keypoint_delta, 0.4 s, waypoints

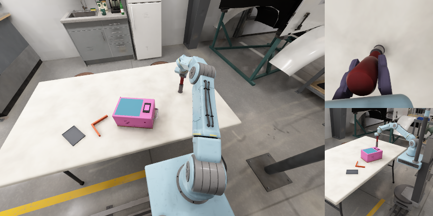R 189 625 849, 23 89 39, 87 -1 -50, 34. Base. Camera 1566, 0 78 63, 100 0 0

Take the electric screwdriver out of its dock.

R500488501528501481468502515 B500501500
